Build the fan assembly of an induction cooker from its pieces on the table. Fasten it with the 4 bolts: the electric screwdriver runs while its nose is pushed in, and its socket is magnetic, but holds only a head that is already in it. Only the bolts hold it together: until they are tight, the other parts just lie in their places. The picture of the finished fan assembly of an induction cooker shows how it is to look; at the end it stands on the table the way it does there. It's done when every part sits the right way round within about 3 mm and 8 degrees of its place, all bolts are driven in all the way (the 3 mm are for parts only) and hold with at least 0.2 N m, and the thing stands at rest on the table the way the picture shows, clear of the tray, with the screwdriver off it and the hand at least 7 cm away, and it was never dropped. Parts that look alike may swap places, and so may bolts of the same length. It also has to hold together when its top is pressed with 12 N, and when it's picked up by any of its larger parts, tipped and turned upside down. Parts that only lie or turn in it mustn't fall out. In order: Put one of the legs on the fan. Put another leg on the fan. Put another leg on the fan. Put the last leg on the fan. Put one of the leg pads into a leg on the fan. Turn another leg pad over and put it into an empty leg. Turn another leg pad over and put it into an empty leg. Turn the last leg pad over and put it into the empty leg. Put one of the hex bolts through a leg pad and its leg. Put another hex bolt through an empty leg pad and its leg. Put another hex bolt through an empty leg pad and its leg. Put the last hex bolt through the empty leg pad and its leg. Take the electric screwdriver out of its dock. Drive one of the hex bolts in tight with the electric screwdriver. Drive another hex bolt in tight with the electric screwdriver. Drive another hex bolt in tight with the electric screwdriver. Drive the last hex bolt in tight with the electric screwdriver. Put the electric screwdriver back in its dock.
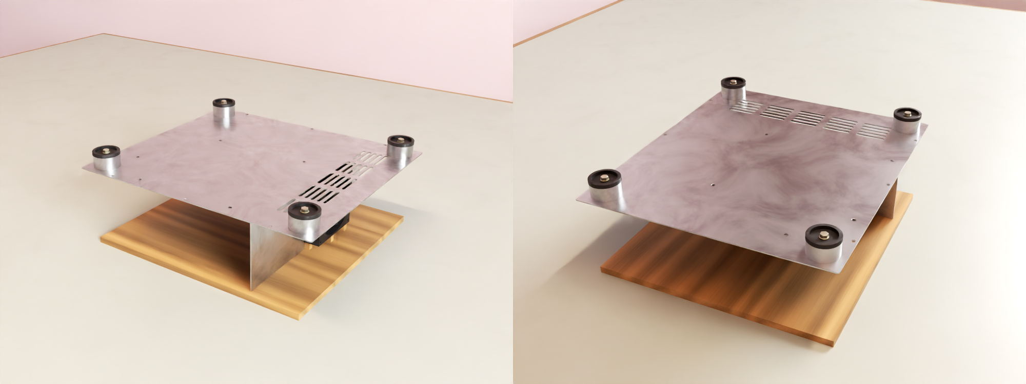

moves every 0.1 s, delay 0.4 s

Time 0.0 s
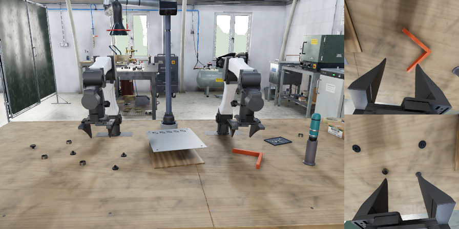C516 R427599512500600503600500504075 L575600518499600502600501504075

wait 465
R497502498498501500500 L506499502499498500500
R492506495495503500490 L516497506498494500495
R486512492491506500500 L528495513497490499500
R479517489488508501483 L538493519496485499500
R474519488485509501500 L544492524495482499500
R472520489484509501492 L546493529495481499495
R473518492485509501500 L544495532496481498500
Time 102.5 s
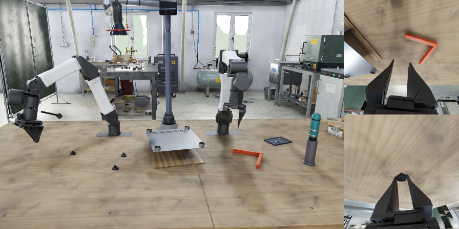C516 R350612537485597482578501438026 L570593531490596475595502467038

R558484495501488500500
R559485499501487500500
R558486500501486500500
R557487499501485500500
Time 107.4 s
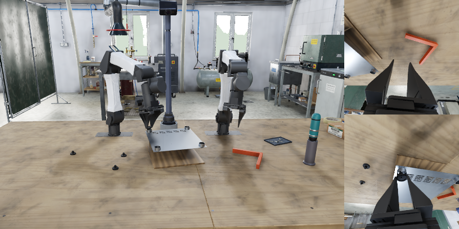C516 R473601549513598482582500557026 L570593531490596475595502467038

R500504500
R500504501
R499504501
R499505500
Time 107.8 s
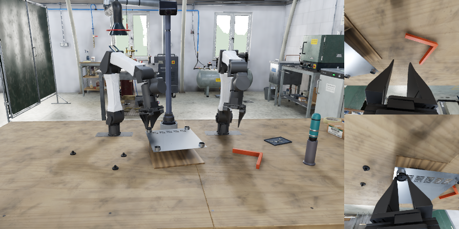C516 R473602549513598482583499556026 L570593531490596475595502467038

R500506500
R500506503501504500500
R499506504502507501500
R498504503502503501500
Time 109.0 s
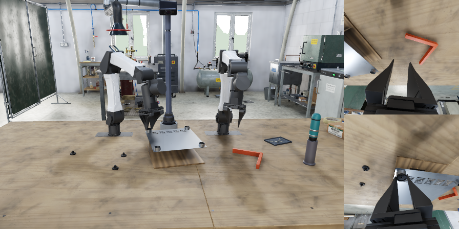C516 R472603548513598482581500559026 L570593531490596475595502467038

hold
hold
hold
hold
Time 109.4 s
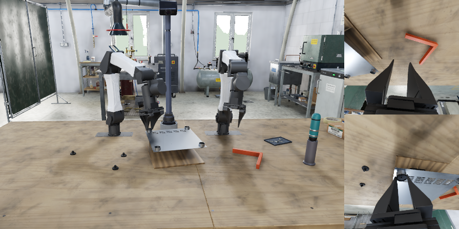C516 R473603548513597482583499555026 L570593531490596475595502467038

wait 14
R497502503501501501515
R497502503501501501510
hold
R498503503
R498502503
R498493500500500500500
R498482498499500499500
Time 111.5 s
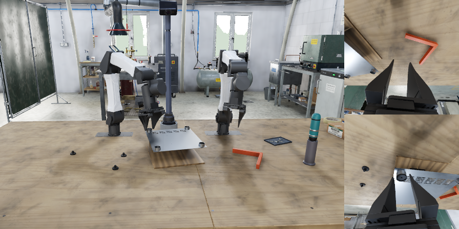C516 R473603549513597482583499555036 L570593531490596475595502467038

R489475495498502499500
R476475492498506499500
R459482494500510500500
R449489498502512501500
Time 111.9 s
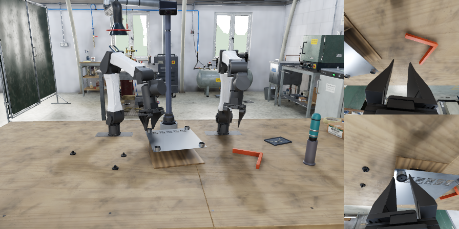C516 R472603549512598482583499555036 L570593531490596475595502467038

R443496500503514502500
R442502501503516502497
R442507496504517501500
R445511491504518500497
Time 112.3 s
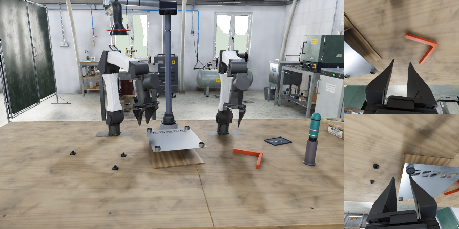C516 R464596547511598481587500549036 L570593531490596475595502468038

R445514489504518500500
R445516490504518500500
R446517487503517500500
R449517482502515499500
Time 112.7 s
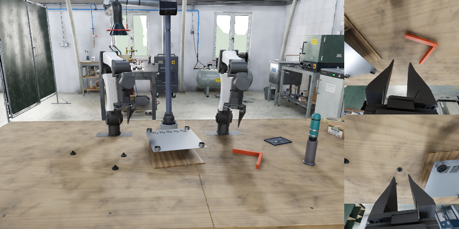C516 R439596544504598482597501526030 L570593531490596475595502467038

R450519479502514499500
R451520478502513499500
R452520479500511499500
R455520484500509499500
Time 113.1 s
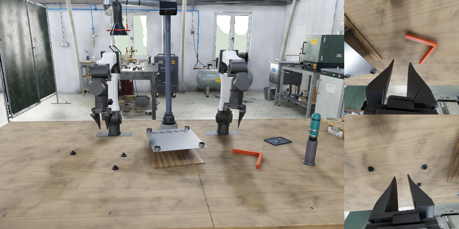C516 R418601538499599484600501500030 L570593531490596475595502467038

R464521491500507499500
R474522496501505499500
R485521499501503499500
R494520501
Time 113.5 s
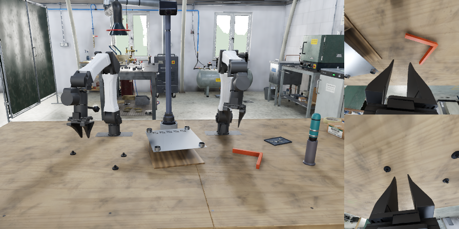C516 R402609532498599487599500485030 L570593531490596475595502467038

R499515502
R500509502
hold
hold
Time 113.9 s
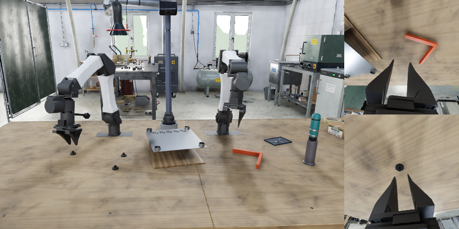C516 R390617530497599488597500477030 L570593531490596475595502467038

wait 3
R501505502
R500509502501498499500
R500514502501496500497
R499515501501496500500
R499514501501498500497
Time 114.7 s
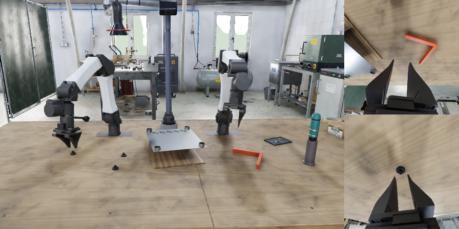C516 R390619530497599488597500477030 L570593531490596475595502467038

R500511501
R500509502501499499497
hold
R501505501501499500497
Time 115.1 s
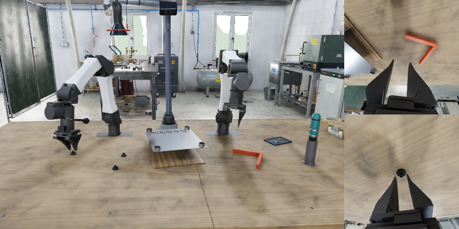C516 R390622530497599489598500480024 L570593531490596475595502467038

hold
R500503502501500500497
hold
R500503502501500500497
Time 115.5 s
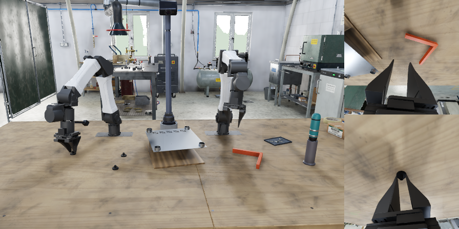C516 R390624530498599489598500481021 L570593531490596475595502467038

R500503502
R500503502501500500497
hold
R500503502501500500497
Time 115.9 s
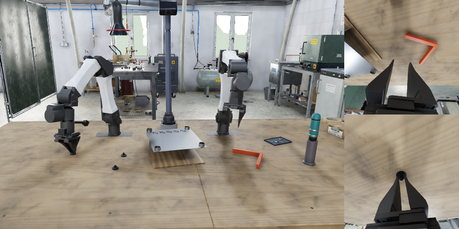C516 R390624530498599488598500481012 L570593531490596475595502467038

hold
hold
hold
hold
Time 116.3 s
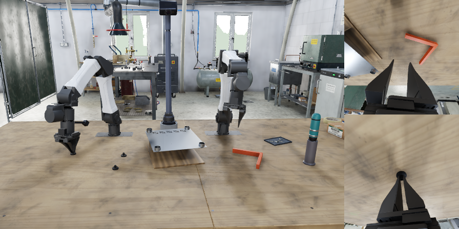C516 R390624530498599488598500481008 L570593531490596475595502467038

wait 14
R501498500500500500500 L497500496499499501500
R501487496498500500500 L491501486497497504500
R502478490495502500500 L483502476495495508500
R504476478490504500500 L475502466493494511500
R509481469486505498500 L469501461491493513500
R516488464483506496500 L465499458491492516500
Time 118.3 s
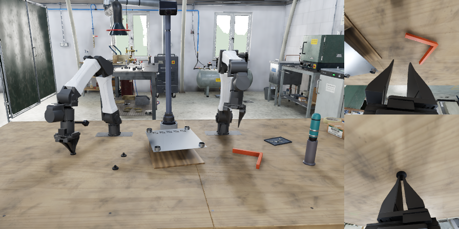C516 R390624530498599489598499481008 L569594529489596473595503469038

R520491461482507494500 L462497457492492518500
R522490460481507493500 L459496457492492519500
R524488462482507492500 L458495459493493519500
R525485463482506491500 L457493462494495520500
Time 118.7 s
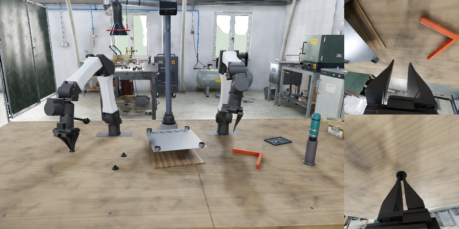C516 R393618521500597475597494475008 L558595516476590463596516478038

R527483464482504490500 L457491464495496521500
R529482466482503489500 L456490467496497521500
R531481468483502488500 L456489470497498521500
R532481470483501487500 L455488472498499521500
